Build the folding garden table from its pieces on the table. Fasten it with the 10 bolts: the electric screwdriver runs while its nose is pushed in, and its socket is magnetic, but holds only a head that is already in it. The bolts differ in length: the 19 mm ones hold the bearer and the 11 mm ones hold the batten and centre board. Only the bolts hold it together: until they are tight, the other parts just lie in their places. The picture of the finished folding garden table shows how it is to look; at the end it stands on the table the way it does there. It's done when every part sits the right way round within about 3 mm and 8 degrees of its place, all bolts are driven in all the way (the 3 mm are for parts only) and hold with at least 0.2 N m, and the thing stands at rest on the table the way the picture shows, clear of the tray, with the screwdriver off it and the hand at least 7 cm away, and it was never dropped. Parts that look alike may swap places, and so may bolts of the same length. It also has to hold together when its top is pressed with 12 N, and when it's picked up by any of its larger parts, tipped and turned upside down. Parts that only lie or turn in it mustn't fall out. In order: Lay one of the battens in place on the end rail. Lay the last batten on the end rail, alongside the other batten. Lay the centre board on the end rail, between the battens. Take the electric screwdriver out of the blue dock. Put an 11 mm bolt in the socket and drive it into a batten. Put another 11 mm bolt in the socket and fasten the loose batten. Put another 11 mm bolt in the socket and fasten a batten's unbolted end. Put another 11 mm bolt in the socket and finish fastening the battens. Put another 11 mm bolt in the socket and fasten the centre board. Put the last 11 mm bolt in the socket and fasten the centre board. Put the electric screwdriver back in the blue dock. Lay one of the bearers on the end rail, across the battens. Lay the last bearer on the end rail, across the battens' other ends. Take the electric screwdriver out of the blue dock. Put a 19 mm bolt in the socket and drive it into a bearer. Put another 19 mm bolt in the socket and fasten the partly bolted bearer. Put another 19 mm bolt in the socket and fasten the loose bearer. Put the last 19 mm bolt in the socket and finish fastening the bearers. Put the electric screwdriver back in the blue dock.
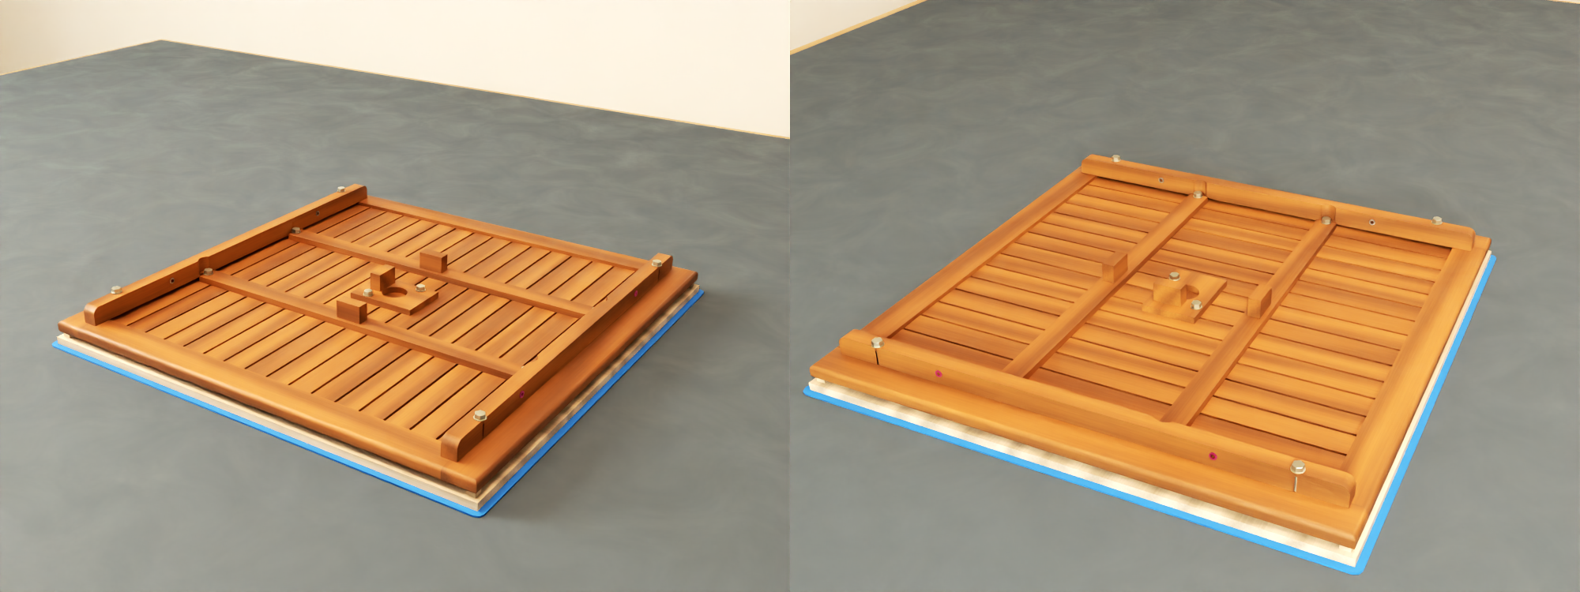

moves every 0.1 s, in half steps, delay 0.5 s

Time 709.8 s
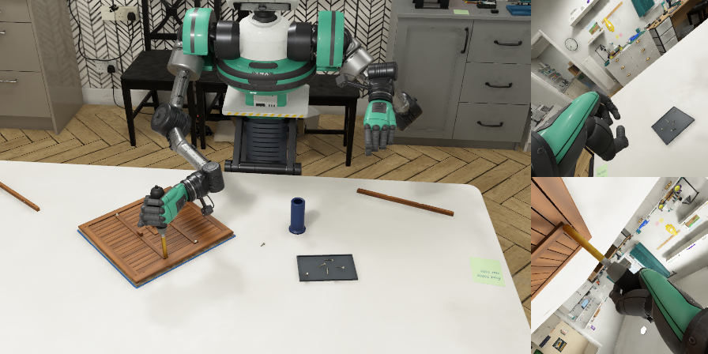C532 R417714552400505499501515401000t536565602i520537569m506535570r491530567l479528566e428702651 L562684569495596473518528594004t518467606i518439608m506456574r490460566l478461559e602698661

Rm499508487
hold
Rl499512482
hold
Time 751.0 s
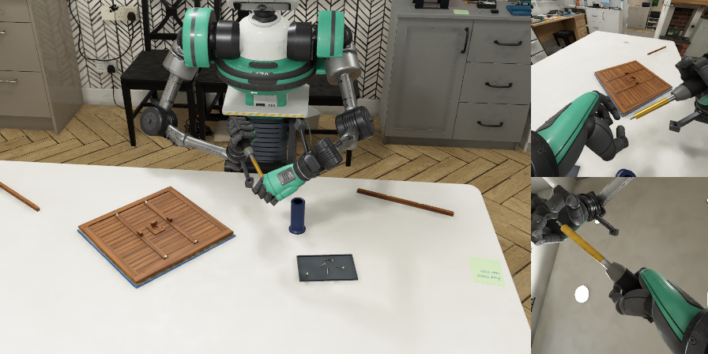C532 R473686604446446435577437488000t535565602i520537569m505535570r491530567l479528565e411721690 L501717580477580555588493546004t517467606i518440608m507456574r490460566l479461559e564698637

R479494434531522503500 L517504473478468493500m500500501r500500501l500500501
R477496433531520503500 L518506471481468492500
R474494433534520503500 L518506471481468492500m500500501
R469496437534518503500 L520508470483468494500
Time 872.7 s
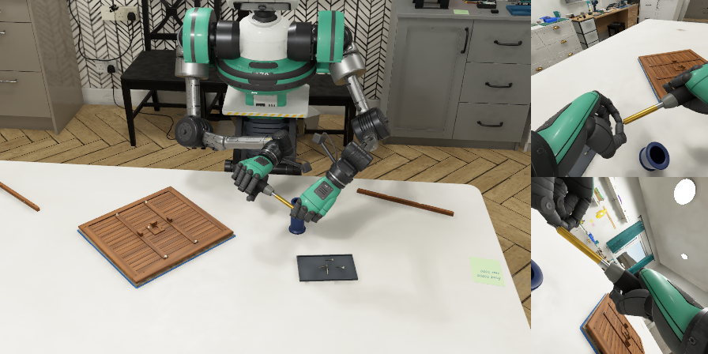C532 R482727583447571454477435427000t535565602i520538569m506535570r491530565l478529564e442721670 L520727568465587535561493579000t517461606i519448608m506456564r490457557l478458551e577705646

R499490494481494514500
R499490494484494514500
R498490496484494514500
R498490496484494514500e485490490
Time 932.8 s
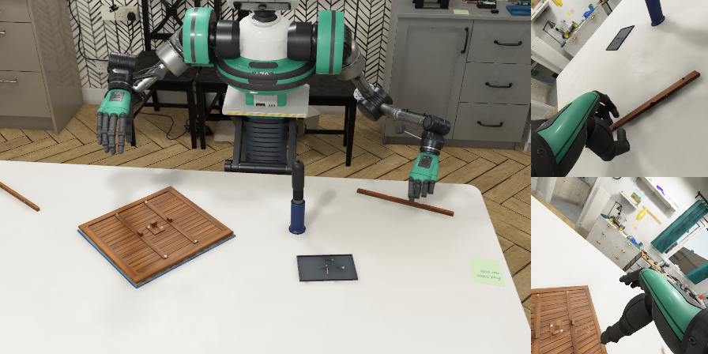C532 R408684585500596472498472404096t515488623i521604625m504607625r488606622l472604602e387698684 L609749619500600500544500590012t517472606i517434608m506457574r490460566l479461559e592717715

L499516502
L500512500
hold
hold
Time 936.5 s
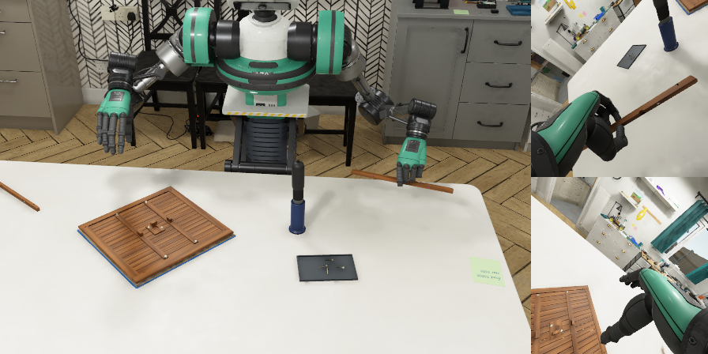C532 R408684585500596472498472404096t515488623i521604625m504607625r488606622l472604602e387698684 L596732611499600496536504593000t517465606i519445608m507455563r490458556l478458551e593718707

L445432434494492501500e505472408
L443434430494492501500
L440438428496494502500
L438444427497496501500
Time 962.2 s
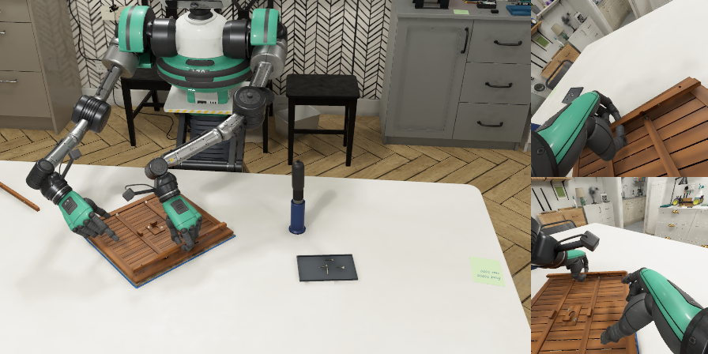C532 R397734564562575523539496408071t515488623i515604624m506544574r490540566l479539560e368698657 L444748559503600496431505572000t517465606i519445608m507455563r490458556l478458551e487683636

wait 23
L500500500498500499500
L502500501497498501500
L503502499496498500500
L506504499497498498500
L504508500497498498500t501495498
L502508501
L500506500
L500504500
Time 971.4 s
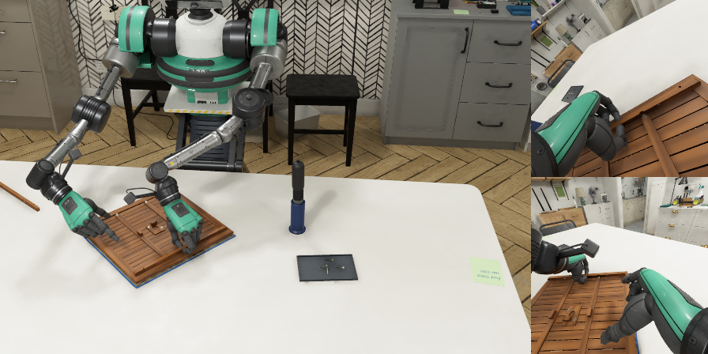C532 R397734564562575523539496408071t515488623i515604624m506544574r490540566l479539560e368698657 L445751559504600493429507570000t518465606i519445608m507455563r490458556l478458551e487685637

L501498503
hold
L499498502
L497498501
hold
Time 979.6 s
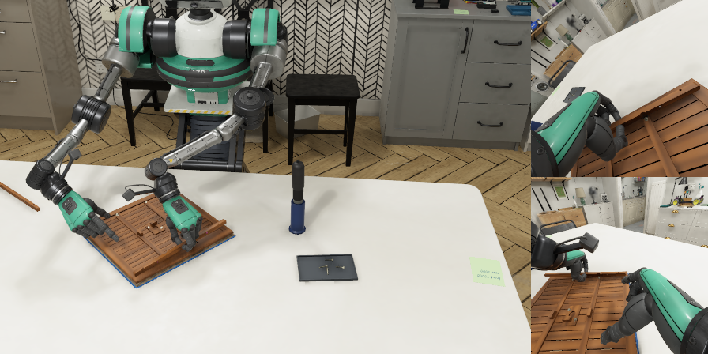C532 R397734564562575523539496408071t515488623i515604624m506544574r490540566l479539560e368698657 L445748558504600493429507570000t517465606i519445608m507455563r490458556l478458551e487684636

L498502499
hold
L500500500
hold
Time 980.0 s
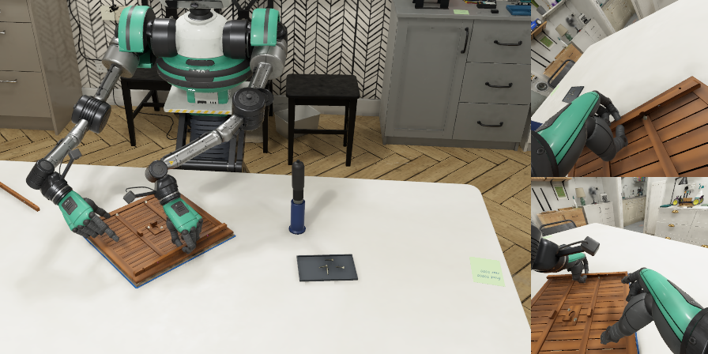C532 R397734564562575523539496408071t515488623i515604624m506544574r490540566l479539560e368698657 L445750558504600493429507570000t517465606i519445608m507455563r490458556l478458551e486685637

L501500503
L498500503
L497500501
hold
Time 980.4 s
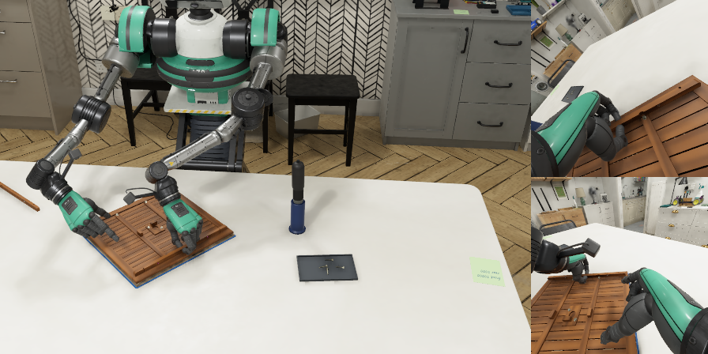C532 R397734564562575523539496408071t515488623i515604624m506544574r490540566l479539560e368698657 L445751558504600493429507570000t517465606i519445608m507455563r490458556l478458551e486685637

L497500498
hold
L499502497
hold
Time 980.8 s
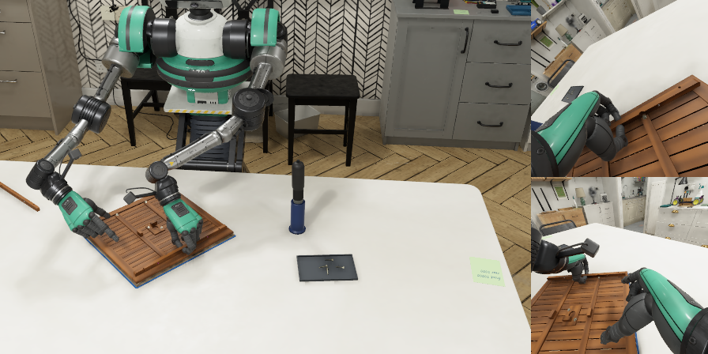C532 R397734564562575523539496408071t515488623i515604624m506544574r490540566l479539560e368698657 L445751559504600493429508570000t517465606i519445608m507455563r490458556l478458551e486685637

hold
L500498500
L499500502
hold
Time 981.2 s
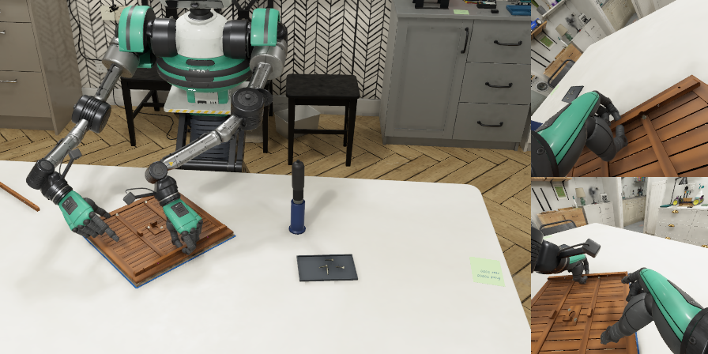C532 R397734564562575523539496408071t515488623i515604624m506544574r490540566l479539560e368698657 L445751558504600493429507570000t517465606i519445608m507455563r490458556l478458551e486685637

hold
L498500499
hold
hold
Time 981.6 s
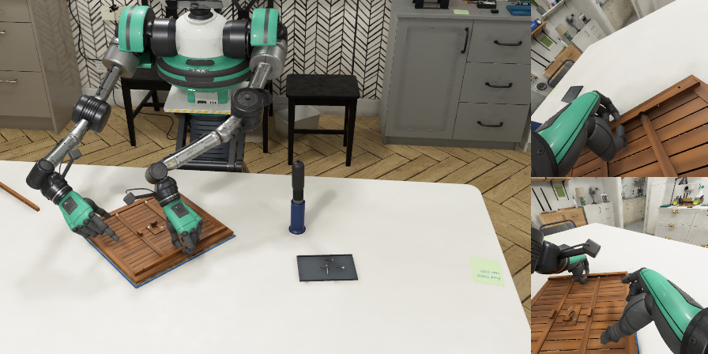C532 R397734564562575523539496408071t515488623i515604624m506544574r490540566l479539560e368698657 L445751558504600493429507570000t517465606i519445608m507455563r490458556l478458551e486685637

hold
hold
hold
hold
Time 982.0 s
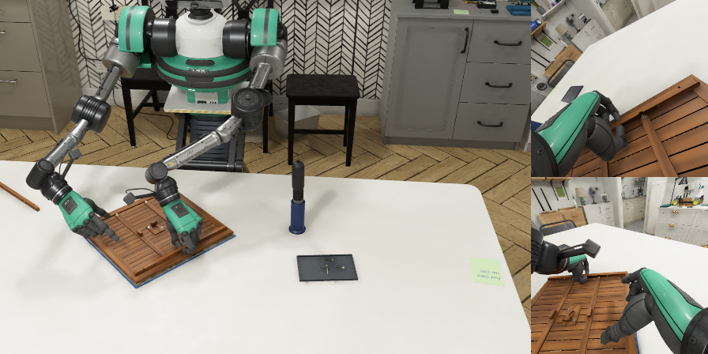C532 R397734564562575523539496408071t515488623i515604624m506544574r490540566l479539560e368698657 L445751558504600493429507570000t517465606i519445608m507455563r490458556l478458551e486685637

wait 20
L500498500
L500496500
L500494500
L500490500
L500488500
L500490500
L500492500
hold
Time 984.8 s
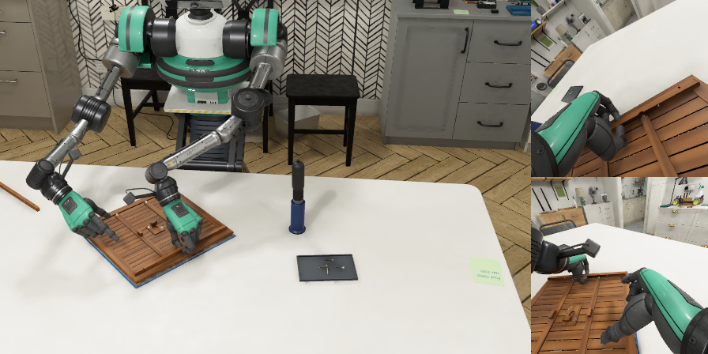C532 R397734564562575523539496408071t515488623i515604624m506544574r490540566l479539560e368698657 L445751558504600493429507570000t517465606i519445608m507455563r490458556l478458551e486685637

hold
hold
hold
hold
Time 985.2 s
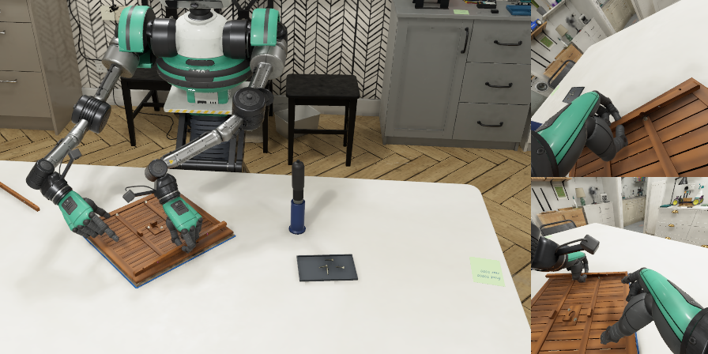C532 R397734564562575523539496408071t515488623i515604624m506544574r490540566l479539560e368698657 L445749558504600493429507570000t517465606i519445608m507455563r490458556l478458551e487684637

hold
hold
hold
hold
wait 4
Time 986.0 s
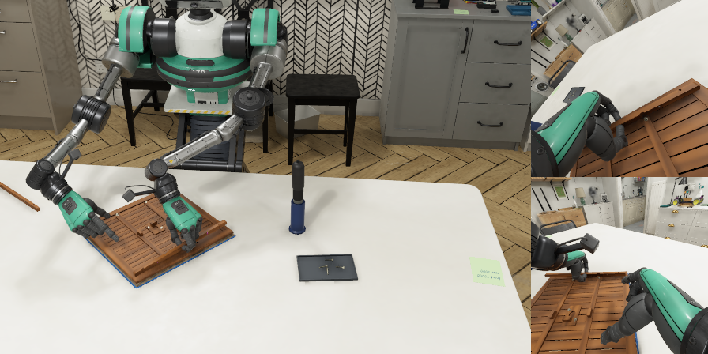C532 R397734564562575523539496408071t515488623i515604624m506544574r490540566l479539560e368698657 L445749558504600493429507570000t517465606i519445608m507455563r490458556l478458551e487684637

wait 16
L500500500497502501500
L503500499496504502500
L504502498498504503500
L504504498498504503500
L500506500
L500506500499502502500
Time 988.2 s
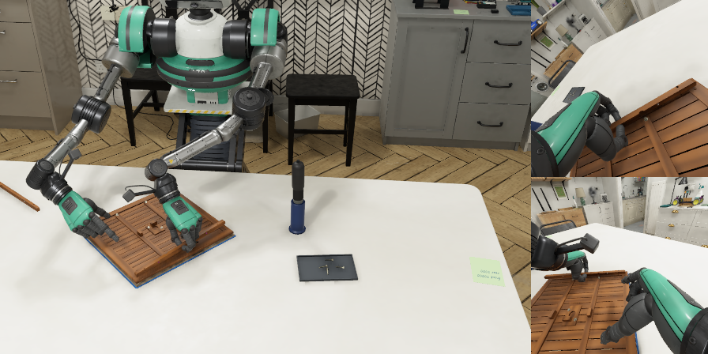C532 R397734564562575523539496408071t515488623i515604624m506544574r490540566l479539560e368698657 L445749558504600493429507570000t518466606i519445608m507455563r490458556l478458551e487684637

L499504502
hold
L501502503
Lt500495498
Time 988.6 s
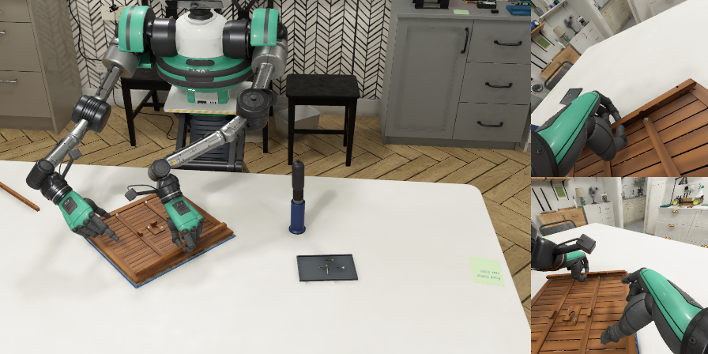C532 R397734564562575523539496408071t515488623i515604624m506544574r490540566l479539560e368698657 L445749558502600491431508572000t518466606i519445608m507455563r490458556l478458551e490685636

hold
L500500500
hold
hold
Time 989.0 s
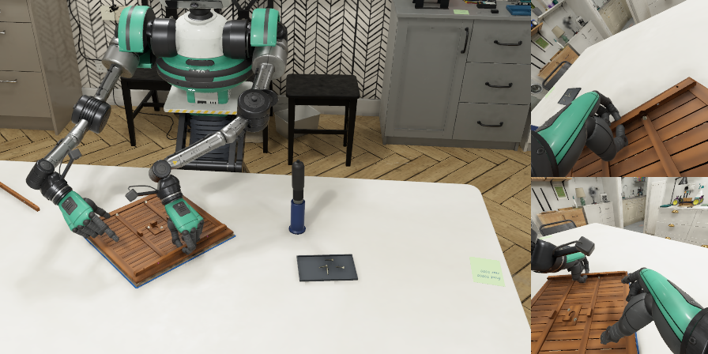C532 R397734564562575523539496408071t515488623i515604624m506544574r490540566l479539560e368698657 L445750558501600491432507573000t518466606i519445608m507455563r490458556l478458551e490686636

L499500502
L498500503
hold
L497500501
L498500499
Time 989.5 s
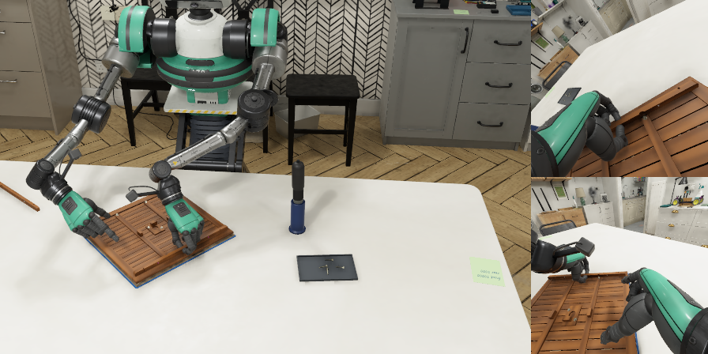C532 R397734564562575523539496408071t515488623i515604624m506544574r490540566l479539560e368698657 L445751558501600491432507573000t517465606i519445608m507455563r490458556l478458551e490686636

L499500497
hold
L501500498
L503500499
hold
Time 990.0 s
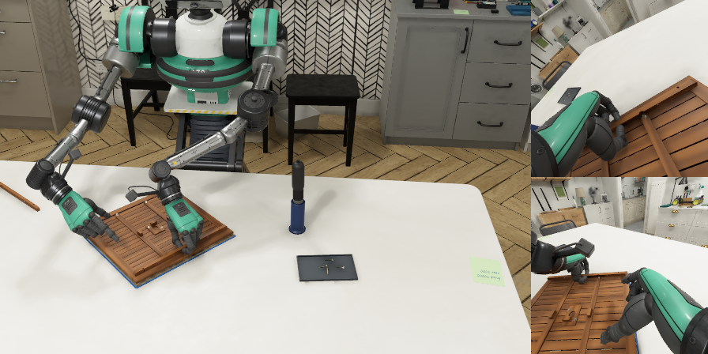C532 R397734564562575523539496408071t515488623i515604624m506544574r490540566l479539560e368698657 L445751558501600491432507573000t517465606i519445608m507455563r490458556l478458551e490686637

L502500501
hold
L500502500
hold
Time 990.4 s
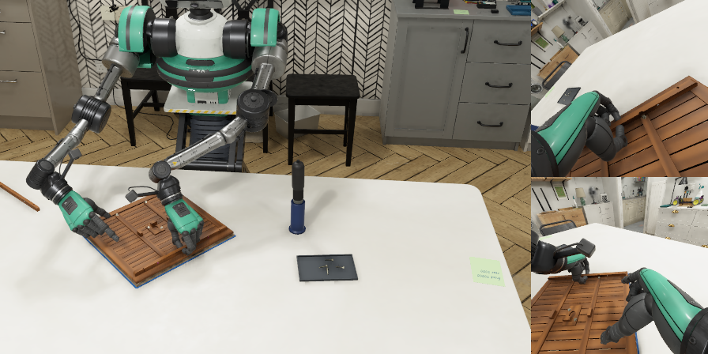C532 R397734564562575523539496408071t515488623i515604624m506544574r490540566l479539560e368698657 L445751558501600491432507573000t517465606i519445608m507455563r490458556l478458551e490686637

hold
hold
hold
hold
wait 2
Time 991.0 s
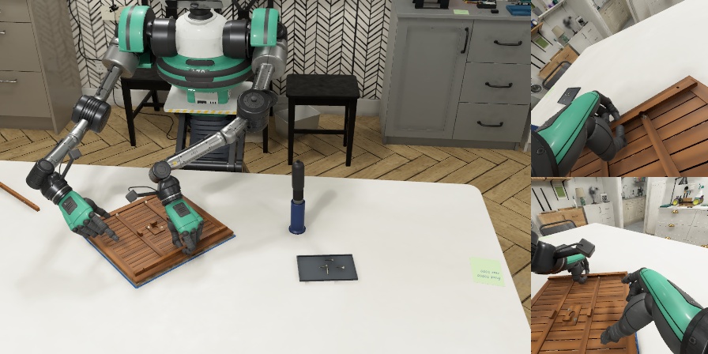C532 R397734564562575523539496408071t515488623i515604624m506544574r490540566l479539560e368698657 L445751558501600491432508573000t517465606i519445608m507455563r490458556l478458551e490686637

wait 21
Lt501495498
hold
L500500500
L497500501
L497498501e498492499
hold
Lt501494498i501506498r500499500
hold
Lt501494497
L497500501i501506497
L498500499
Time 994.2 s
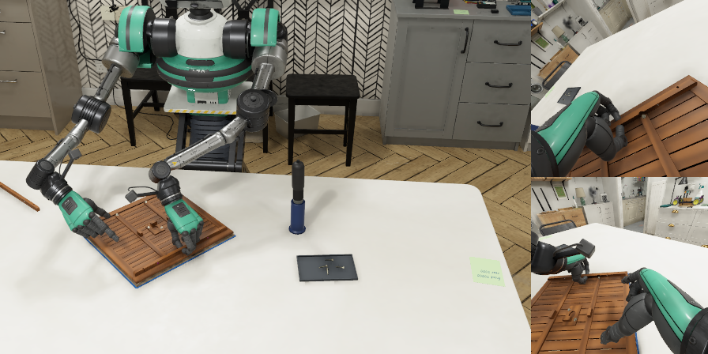C532 R397734564562575523539496408071t515488623i515604624m506544574r490540566l479539560e368698657 L444751558501600491432507573000t517465606i519445608m507455563r490458556l478458551e490686637

hold
hold
L501500498
L503500499
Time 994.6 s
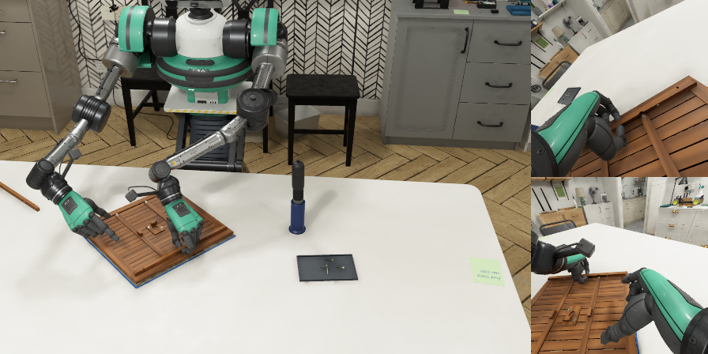C532 R397734564562575523539496408071t515488623i515604624m506544574r490540566l479539560e368698657 L444751558501600491432507573000t517465607i519445608m507455563r490457556l478458551e490685636

L502500501
L501502503i501505497
L498500503
hold
L497500501
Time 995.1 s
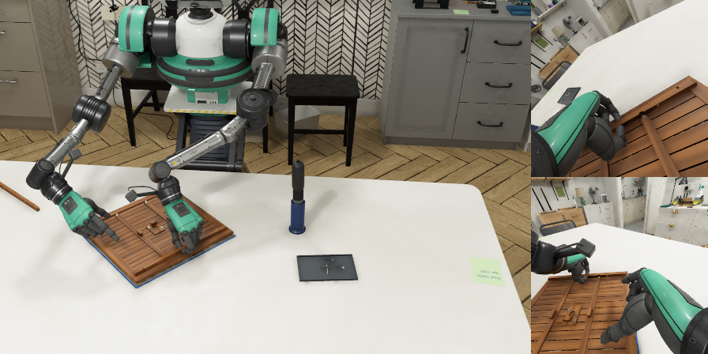C532 R397734564562575523539496408071t515488623i515604624m506544574r490540566l479539560e368698657 L445751558501600491432507573000t517466607i519446608m507455563r490457556l478458551e490685636

L498500499
L498502499
L500502500
L500502500
hold
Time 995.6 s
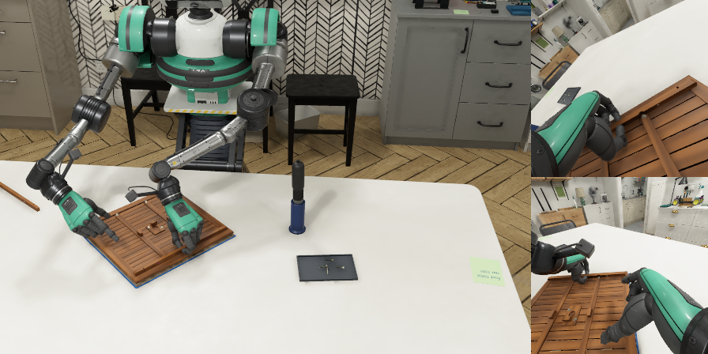C532 R397734564562575523539496408071t515488623i515604624m506544574r490540566l479539560e368698657 L444751558501600491432507573000t517465607i519445608m507455563r490457556l478458551e490685636

hold
hold
hold
hold
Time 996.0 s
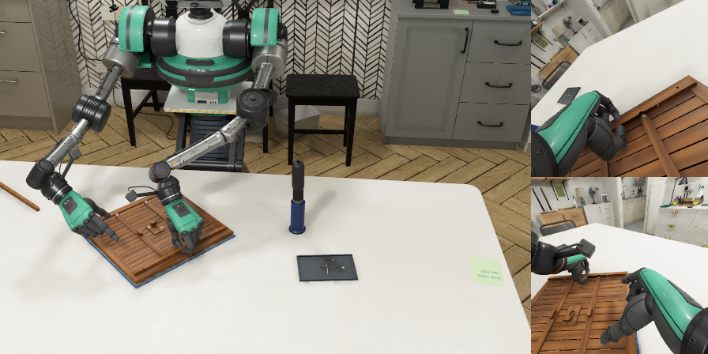C532 R397734564562575523539496408071t515488623i515604624m506544574r490540566l479539560e368698657 L444751558501600491432507573000t517465607i519445608m507455563r490457556l478458551e490685636

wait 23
L500498500
L500496500
L500492500
L500488500
L500484500
L500486500t501493497i501506497
L500490500
Li501507496
hold
hold
